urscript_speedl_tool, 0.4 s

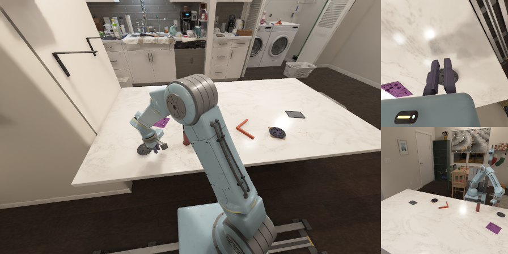R -179 560 395, 12 99 -5, -38 0 -92, 10. Base. Camera 1397, 0 70 71, 100 0 0

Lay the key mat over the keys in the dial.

speedl(in_tool([-0.223, -0.019, -0.028, -0.01, 0.01, 0.08]), a=5)
rq_move(219)
set_base([0.000, 0.000, 0.000])
